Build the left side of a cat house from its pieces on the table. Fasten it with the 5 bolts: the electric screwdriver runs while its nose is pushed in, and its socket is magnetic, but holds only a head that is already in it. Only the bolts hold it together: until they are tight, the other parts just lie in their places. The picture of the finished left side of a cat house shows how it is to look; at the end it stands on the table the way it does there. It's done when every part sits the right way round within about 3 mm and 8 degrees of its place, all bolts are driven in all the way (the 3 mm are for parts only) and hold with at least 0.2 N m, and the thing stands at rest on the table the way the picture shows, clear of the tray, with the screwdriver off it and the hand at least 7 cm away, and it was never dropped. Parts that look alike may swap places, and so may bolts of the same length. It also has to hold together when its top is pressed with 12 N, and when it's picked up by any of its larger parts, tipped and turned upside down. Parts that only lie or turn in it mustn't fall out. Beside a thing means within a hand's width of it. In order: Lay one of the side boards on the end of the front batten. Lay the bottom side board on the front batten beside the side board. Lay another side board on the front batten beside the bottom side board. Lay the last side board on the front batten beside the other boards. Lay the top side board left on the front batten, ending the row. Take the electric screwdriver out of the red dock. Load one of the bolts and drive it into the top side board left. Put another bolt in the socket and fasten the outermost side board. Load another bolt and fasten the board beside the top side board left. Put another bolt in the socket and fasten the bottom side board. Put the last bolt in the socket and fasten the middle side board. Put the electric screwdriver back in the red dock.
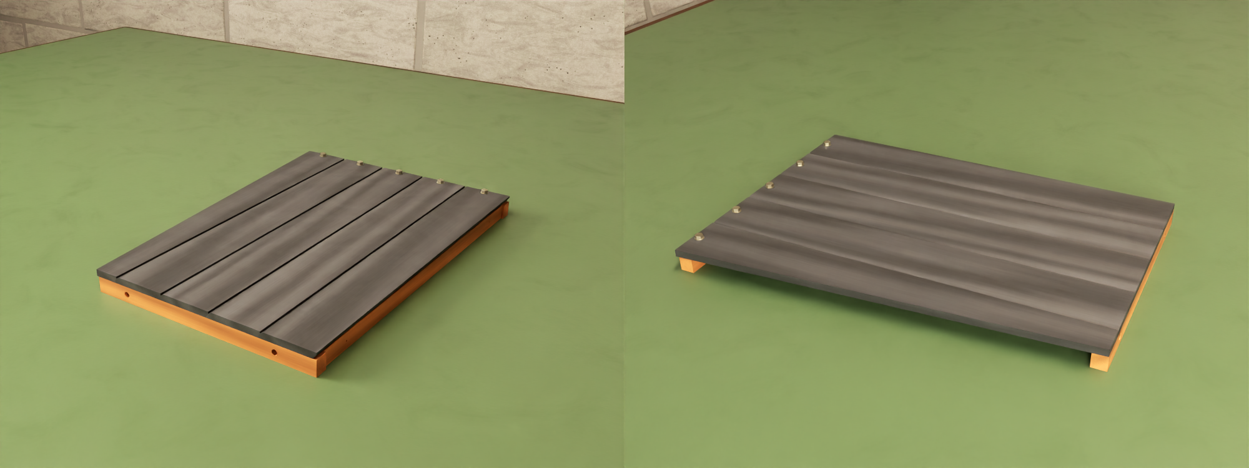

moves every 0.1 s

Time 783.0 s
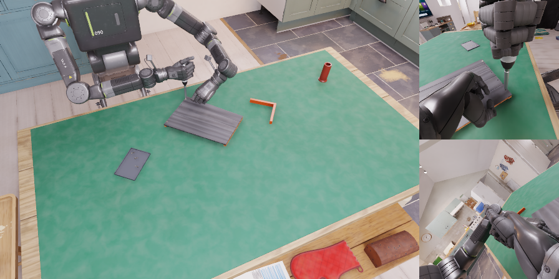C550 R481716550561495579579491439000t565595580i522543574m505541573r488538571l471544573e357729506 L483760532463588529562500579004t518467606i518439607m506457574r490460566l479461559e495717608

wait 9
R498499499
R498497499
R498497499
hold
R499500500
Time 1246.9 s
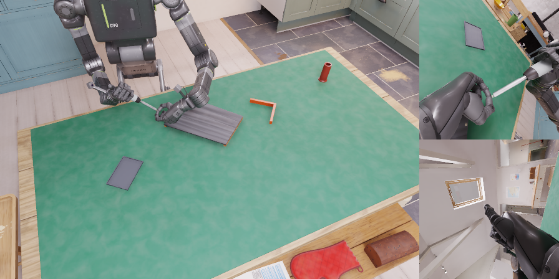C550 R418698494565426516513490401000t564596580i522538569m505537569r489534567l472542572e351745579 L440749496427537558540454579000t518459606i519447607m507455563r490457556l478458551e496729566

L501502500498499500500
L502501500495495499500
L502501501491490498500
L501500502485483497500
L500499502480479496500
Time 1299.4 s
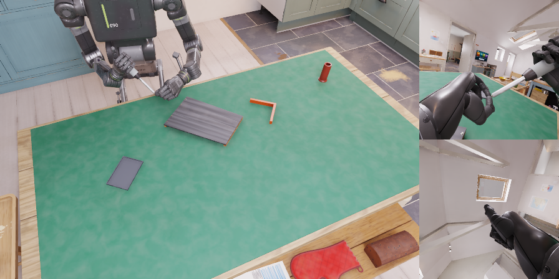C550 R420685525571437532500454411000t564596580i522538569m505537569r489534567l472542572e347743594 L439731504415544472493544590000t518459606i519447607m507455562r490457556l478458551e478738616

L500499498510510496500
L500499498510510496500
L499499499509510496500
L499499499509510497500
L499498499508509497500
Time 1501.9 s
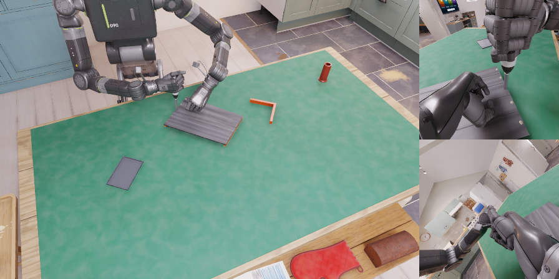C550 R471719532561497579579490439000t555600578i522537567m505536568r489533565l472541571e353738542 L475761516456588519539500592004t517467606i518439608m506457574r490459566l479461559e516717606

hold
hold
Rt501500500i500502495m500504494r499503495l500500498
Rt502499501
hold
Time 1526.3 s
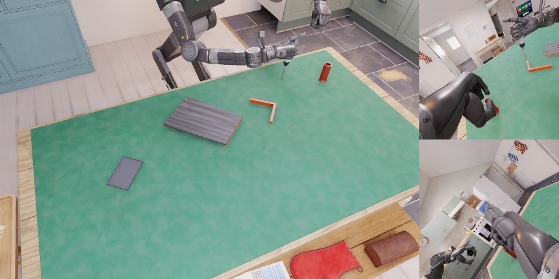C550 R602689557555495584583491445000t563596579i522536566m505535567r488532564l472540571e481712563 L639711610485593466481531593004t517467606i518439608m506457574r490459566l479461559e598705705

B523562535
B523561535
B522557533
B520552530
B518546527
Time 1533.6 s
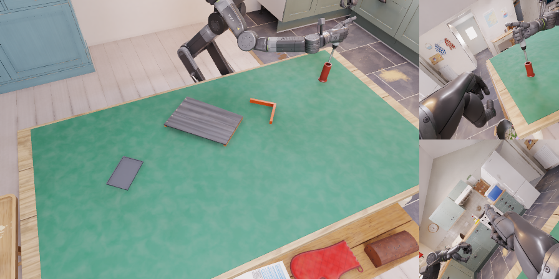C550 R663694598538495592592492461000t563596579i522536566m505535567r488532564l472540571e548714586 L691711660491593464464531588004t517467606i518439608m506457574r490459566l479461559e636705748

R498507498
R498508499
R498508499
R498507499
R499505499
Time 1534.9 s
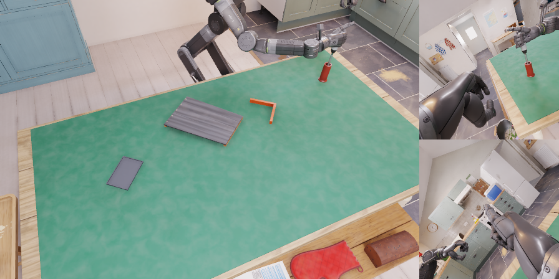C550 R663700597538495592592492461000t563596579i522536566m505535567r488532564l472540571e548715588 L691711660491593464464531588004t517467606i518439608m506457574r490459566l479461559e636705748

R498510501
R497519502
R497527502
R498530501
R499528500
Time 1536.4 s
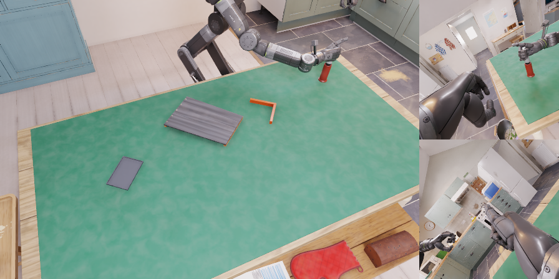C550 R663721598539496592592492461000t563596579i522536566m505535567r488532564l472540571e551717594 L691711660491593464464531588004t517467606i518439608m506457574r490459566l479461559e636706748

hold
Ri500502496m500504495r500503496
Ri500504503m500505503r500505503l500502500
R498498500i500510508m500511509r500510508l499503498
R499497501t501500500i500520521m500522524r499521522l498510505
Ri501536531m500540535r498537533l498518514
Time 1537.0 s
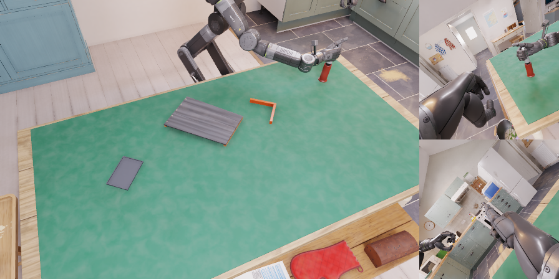C550 R662721598538496592592492461000t564596579i522545577m505545579r489541575l472545573e551717594 L691711660491593464464531588004t517467606i518439608m506457574r490459566l479461559e636706748

R499497501i502546529m500547533r497548531l496529518
R498498500i501527516m500528518r499528517l497522514
R495497499m500511505r500510504l499509504
R493496497i500497500m500499500l500499500
R494495497r500498500
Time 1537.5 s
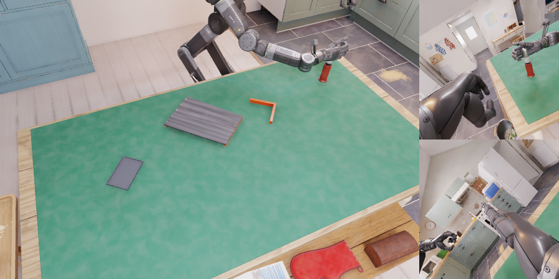C550 R662720597538496592592492462000t564596580i523582605m505585611r487580606l468569591e550718594 L691711660491593464464531588004t517467606i518439608m506457574r490459566l479461559e636705748

R497491498r500499500
R498484499
R498476499e495498491
R498468499
R499462499
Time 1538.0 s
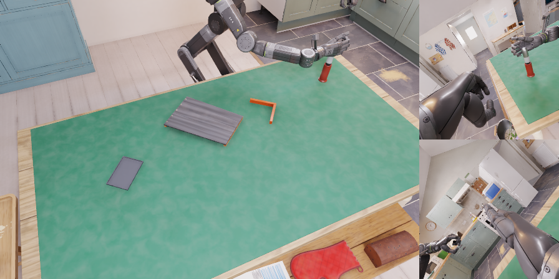C550 R661711597538496592592492461000t564596580i523581605m505584611r487579606l468568591e548717591 L691711660491593464464531588004t517467606i518439608m506457574r490459566l479461559e636705748

R499460500
R499463501
R499470501
R498479501
R498489501
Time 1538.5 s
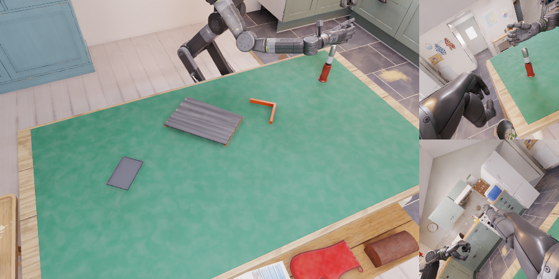C550 R661696597538496592592492461000t564596580i523581605m505584611r487579606l468568591e547715586 L691711660491593464464531588004t517467606i518439608m506457574r490459566l479461559e636705748

hold
hold
hold
hold
hold
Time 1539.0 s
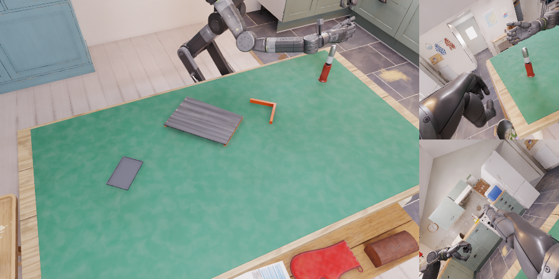C550 R661695597538496592592492461000t564596580i523581605m505584611r487579606l468568591e547714586 L691711660491593464464531588004t517467606i518439608m506457574r490459566l479461559e636705748

hold
hold
hold
hold
hold
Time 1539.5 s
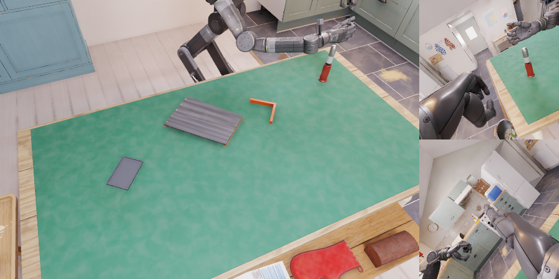C550 R661695597538496592592492461000t564596580i523581605m505584611r487579606l468568591e547714586 L691711660491593464464531588004t517467606i518439608m506457574r490459566l479461559e636705748

done
